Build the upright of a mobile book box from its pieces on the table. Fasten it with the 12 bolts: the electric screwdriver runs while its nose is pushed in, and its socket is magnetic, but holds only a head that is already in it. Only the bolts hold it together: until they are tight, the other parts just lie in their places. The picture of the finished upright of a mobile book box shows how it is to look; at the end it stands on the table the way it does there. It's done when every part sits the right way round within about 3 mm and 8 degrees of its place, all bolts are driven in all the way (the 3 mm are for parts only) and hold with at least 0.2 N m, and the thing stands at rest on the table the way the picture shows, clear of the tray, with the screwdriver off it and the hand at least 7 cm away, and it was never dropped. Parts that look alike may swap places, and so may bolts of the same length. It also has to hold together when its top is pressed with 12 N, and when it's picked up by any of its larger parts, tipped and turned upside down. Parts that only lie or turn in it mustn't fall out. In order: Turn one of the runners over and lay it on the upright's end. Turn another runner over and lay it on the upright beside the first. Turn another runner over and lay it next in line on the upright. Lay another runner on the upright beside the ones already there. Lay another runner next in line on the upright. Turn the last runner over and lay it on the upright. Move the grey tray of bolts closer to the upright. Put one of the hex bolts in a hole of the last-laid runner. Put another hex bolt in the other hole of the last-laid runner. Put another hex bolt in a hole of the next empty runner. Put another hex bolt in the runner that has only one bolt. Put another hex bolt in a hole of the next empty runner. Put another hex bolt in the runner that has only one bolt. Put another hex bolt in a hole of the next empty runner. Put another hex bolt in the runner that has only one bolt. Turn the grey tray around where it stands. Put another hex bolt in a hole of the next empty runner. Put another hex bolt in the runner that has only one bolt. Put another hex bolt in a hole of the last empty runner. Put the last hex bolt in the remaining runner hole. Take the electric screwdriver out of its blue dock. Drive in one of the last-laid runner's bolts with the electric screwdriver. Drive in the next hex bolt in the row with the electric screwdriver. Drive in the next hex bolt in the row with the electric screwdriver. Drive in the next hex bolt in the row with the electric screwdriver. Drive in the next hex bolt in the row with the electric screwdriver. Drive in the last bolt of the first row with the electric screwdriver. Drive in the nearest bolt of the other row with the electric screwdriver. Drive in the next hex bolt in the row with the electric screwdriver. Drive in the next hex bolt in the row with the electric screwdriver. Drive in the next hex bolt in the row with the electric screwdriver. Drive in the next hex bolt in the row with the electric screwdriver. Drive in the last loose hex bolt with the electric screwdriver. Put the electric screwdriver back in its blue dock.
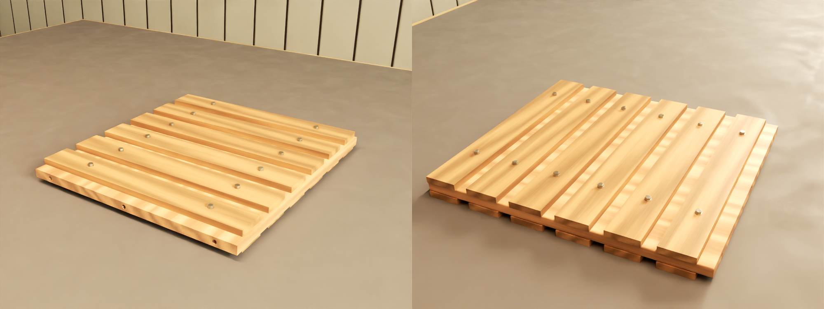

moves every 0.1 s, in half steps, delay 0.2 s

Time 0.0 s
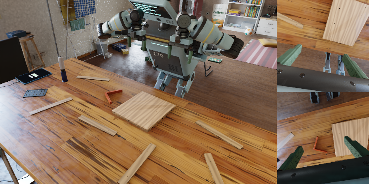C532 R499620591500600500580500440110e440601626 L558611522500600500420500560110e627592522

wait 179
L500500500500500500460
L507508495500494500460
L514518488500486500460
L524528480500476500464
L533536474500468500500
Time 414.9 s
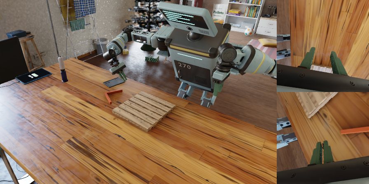C532 R479684592550583478419536453006e479622675 L602637478500600501437500422041e676605475

R520498449533516508500
R520498447531516510500
R520502447531516510500e468508419
R520498447530516512500
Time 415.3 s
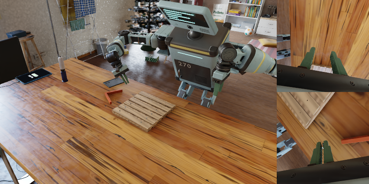C532 R484684579542591495412540474006e472625660 L602637478500600501437501422041e676604476

R520496447530516514500
R520498449530518514500
R520498449528518515500
R520498447527516517500e491494405
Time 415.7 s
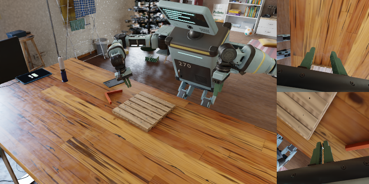C532 R488683569535593509407535492006e467626641 L602637478500600501437501422041e676604476

R520496447525516517500
R518494446525518517500
R518496448525518519500
R517496452525516521500
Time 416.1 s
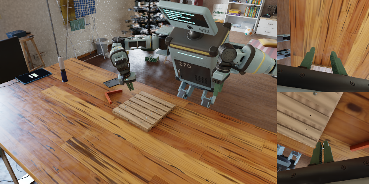C532 R492682558525594525403523510006e466625620 L602637478500600501437500422041e676604476

R514496460525516521500
R509498471523516521500
R509504473517512517500e520484439
R512510468512508512500e521478443
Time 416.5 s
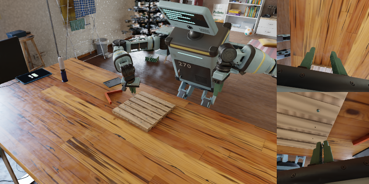C532 R495681549514591539403504525006e470623602 L602637478500600501437500422041e676604476

R512518470505504507500
R510526478
R505528487
R501522496
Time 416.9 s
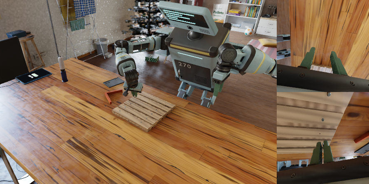C532 R498685543510589544404497529006e474622593 L602637478500600501437500422041e676604476

R500512500
R500504500
hold
hold
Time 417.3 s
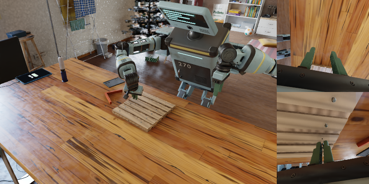C532 R498688543510590543404497528006e474624592 L602637478500600501437500422041e676604476

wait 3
R500502500
R500506500
R500510500
R500510500
R500510500
R500510500
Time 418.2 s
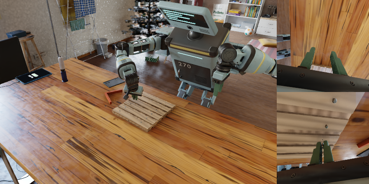C532 R498690543510589543404497528006e474624592 L602637478500600501437500422041e676604476

R500508500
R498506500
R498504500
R500502500
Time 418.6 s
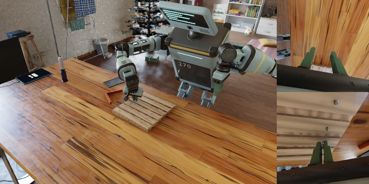C532 R498692543510589544404497528006e474625592 L602637478500600501437500422041e676604476

R500502500
R500504500
R500504500
R500506500
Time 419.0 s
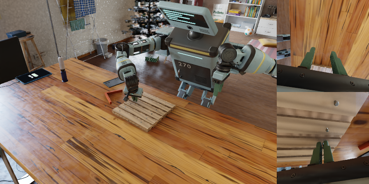C532 R498692543510589543404497528006e474626592 L602637478500600501437500422041e676604476

hold
R500502500
R500502500
hold
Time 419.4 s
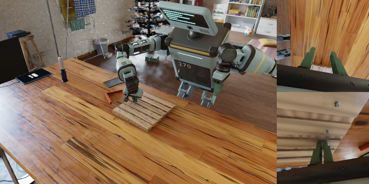C532 R498693542510589543404497528006e475626592 L602637478500600501437500422041e676604476

hold
R500502500502500500514
R500502500502500500508
hold
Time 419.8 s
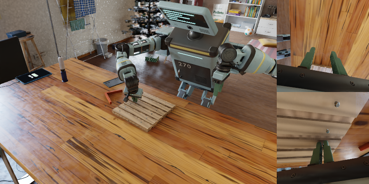C532 R498693542510589544404497528006e475626591 L602637478500600501437500422041e676604476

hold
hold
hold
hold
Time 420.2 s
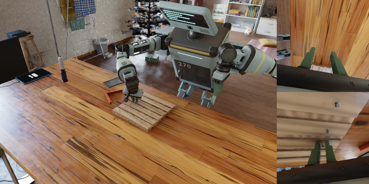C532 R498693542510589544404497528014e475626591 L602637478500600501437500422041e676604476

hold
hold
hold
hold
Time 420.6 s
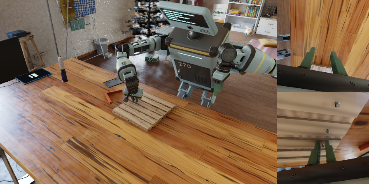C532 R498693542510589544404497528014e475626591 L602637478500600501437500422041e676604476

hold
hold
hold
hold
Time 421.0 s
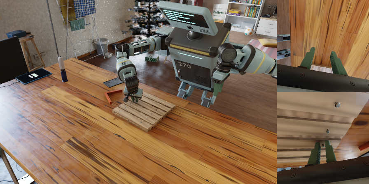C532 R498693542510589544404497528014e475626591 L602637478500600501437500422041e676604476

hold
hold
hold
hold
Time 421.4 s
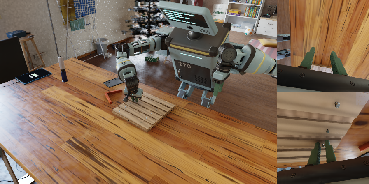C532 R498693542510589544404497528014e475626591 L602637478500600501437500422041e676604476

hold
hold
hold
hold
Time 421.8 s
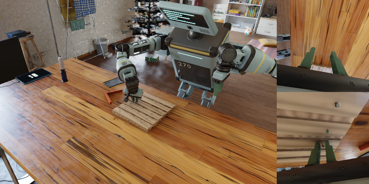C532 R498693542510589544404497528014e475626591 L602637478500600501437500422041e676604476

R500500500
R500482502e497482504
R499458504500500500540
R493440517496504499540
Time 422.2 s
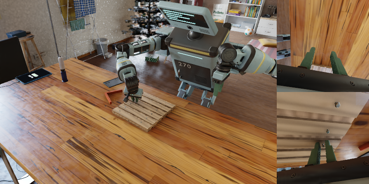C532 R498693542510589544404497528014e475625591 L602637478500600501437500422041e676604476

R481440535494508497540
R467462557489516494540
R460490574485522493540
R454504585485524495540
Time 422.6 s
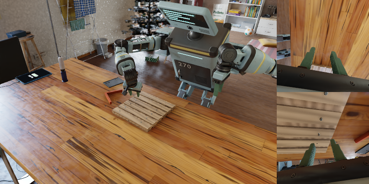C532 R495681548513590541405499533055e470619603 L602637478500600501437500422041e676604476

R451508588484524497533
R451508588484524499500
R451508586486524501500
R449508586487524506500
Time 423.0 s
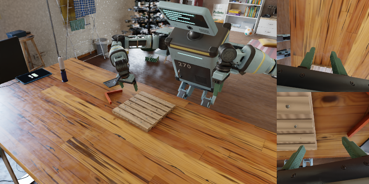C532 R485682566522594526413507549110e466620632 L602637478500600501437500422041e676604476

R447508586488522508500
R448508584490520510500
R450508584490520512500
R447508586491520515500
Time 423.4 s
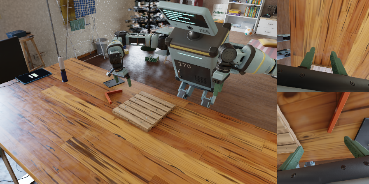C532 R474683585521597512422509562110e471621657 L602637478500600501437500422041e676604476

R447508588493518517500
R447508586494516519500
R448506580496514520500e550506568
R457504565497510516500
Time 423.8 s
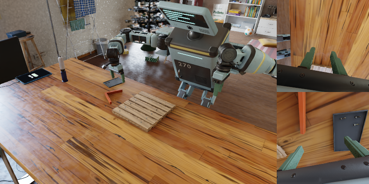C532 R462685604511599503431505572110e481621677 L602637478500600501437500422041e676604476

R469504547498508512500
R483502525
R494502509500502502500
hold
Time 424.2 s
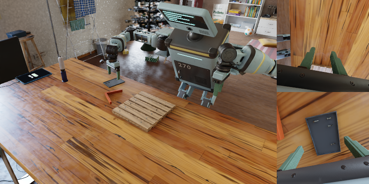C532 R454686616500600500437500577110e488622685 L602636478500600501437500422041e676605475

hold
hold
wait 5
R500510500
R500528498
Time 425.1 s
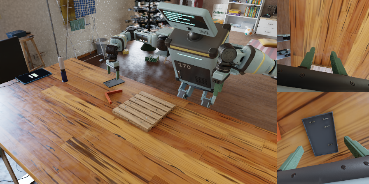C532 R453686617500600500437500577110e488622685 L602637478500600501437500422041e676605475

R500542498
R500546498
R500540500
R502532502
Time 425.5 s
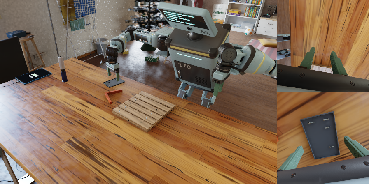C532 R454693616500600500437500577110e486622684 L602637478500600501437500422041e676605475

R502524500
R500516500
R500508500
R500504500
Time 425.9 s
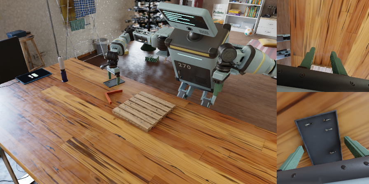C532 R454699617500600500437500578110e486622683 L602637478500600501437500422041e676605475

hold
hold
hold
R500500500500500500460
R500500500500500500460
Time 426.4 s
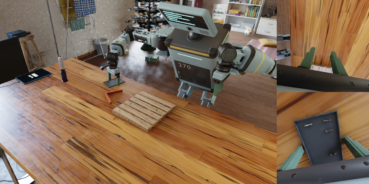C532 R454700617500600500437500578110e486622683 L602637478500600501437500422041e676605475

R500500500500500500460
R500500500500500500490
R500500500500500500490
R500500500500500500490
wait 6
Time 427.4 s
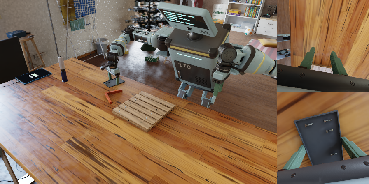C532 R454700617500600500437500578096e486622683 L602637478500600501437500422041e676605475

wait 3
R500496500
R500492500
R500488500
R500484500
R500486498500496500500
R500486498500492500500
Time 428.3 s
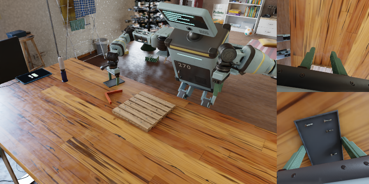C532 R454700617500600500437500578096e486622683 L602637478500600501437501422041e676605475

R500488500500486500500
R500492500500478500500
R502494500500468500500
R502494500500460500500
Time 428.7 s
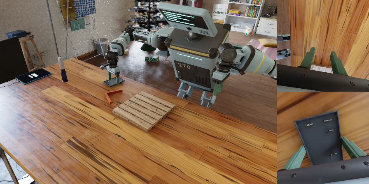C532 R454698617500600500429500570096e486622683 L602637478500600501437500422041e676605475

R500494500500454500500
R500494498500448502500
R500494498500442502500e502506502
R502494500500438500500
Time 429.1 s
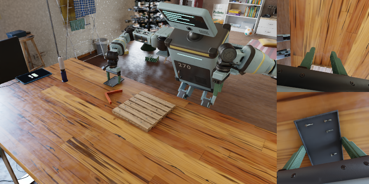C532 R454698617500600500411500546096e486621683 L602637478500600501437500422041e676605475

R500494502500434500500
R500494500500430500500
R500494500500428500500
R500494498500426500500
